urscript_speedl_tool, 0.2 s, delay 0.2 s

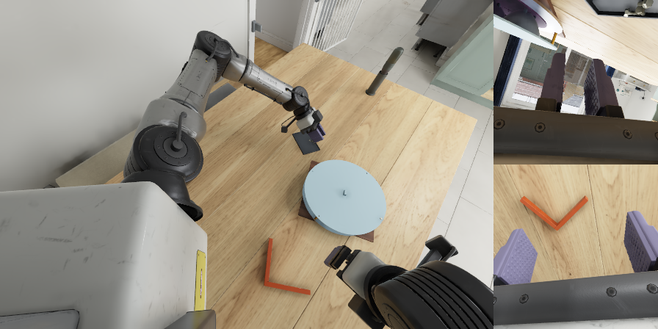R 199 392 -12, 12 98 12, 70 0 -71, 94. L 282 587 463, 62 60 -51, 48 23 85, 23. Base. Camera 666, 0 87 50, 100 0 0

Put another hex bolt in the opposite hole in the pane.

speedl(in_tool([0.000, 0.000, 0.000, 0.00, 0.00, 0.00]), a=5) # right
rq_move(0) # right
speedl(in_tool([0.065, 0.032, -0.017, 0.05, -0.14, 0.39]), a=5) # left
rq_move(191) # left
set_base([0.000, 0.000, 0.00])
